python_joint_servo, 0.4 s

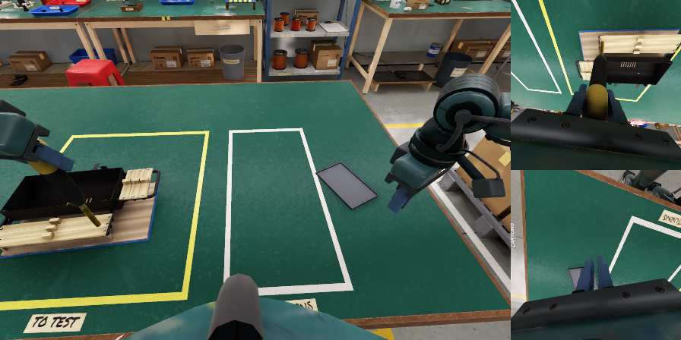R joints 89 70 -91 121 -91 89 -158, 379 -289 146, -1 1 -100, -50 87 1, 9. L joints 71 79 -55 128 81 -84 37, 422 310 243, 44 -8 -90, 18 98 0, 35. Torso joints 350. Base. Camera 111 -5 520, 70 -4 -71, -6 -100 0
right.servo_j([1.553, 1.214, -1.586, 2.111, -1.590, 1.545, -2.764])
right.gripper.move(0.009)
left.servo_j([1.236, 1.382, -0.965, 2.232, 1.410, -1.461, 0.651])
left.gripper.move(0.035)
torso.move(0.350)
base.move(0.000, 0.000, 0.000)

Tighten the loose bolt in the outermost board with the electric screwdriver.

right.servo_j([1.552, 1.215, -1.586, 2.112, -1.590, 1.544, -2.765])
left.servo_j([1.208, 1.378, -0.980, 2.249, 1.379, -1.433, 0.664])
left.gripper.move(0.000)
